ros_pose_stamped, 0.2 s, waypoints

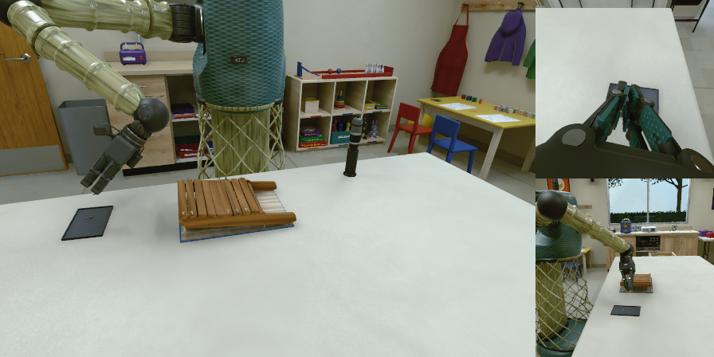R 688 -378 124, 23 -67 -71, -97 -9 -23, 6. Base. Camera 1463 4 517, -89 8 -45, 8 100 2
pose: {position: {x: 0.6877, y: -0.3783, z: 0.1244}, orientation: {x: 0.653, y: -0.653, z: 0.344, w: 0.168}}
gripper: {position: 0.0062}
base: {forward: 0.0000, left: 0.0000, turn_left: 0.000}

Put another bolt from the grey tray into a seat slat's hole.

pose: {position: {x: 0.6641, y: -0.3320, z: 0.1310}, orientation: {x: 0.596, y: -0.725, z: 0.334, w: 0.083}}
gripper: {position: 0.0000}
base: {forward: 0.0000, left: 0.0000, turn_left: -0.001}
